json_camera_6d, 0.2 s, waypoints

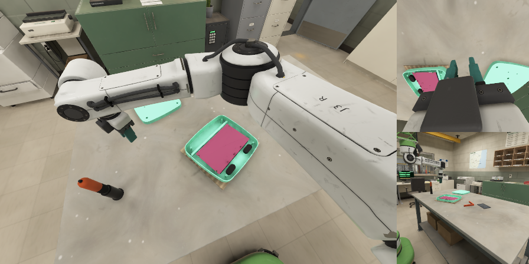R -252 12 489, 0 56 83, -84 -45 31, 30. Base. Head -20 56. Camera 1388, 0 -56 -83
{"arm": {"position": [-0.252, 0.012, 0.489], "rotation": [-0.547, 0.691, -0.472, -0.837, -0.454, 0.306], "gripper": 0.030}, "base": [0.000, 0.000, 0.000], "head": [-0.347, 0.979]}

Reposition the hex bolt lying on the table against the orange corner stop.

{"arm": {"position": [-0.221, -0.013, 0.518], "rotation": [-0.604, 0.653, -0.456, -0.797, -0.498, 0.342], "gripper": 0.030}, "base": [0.000, 0.000, 0.000], "head": [-0.346, 0.979]}
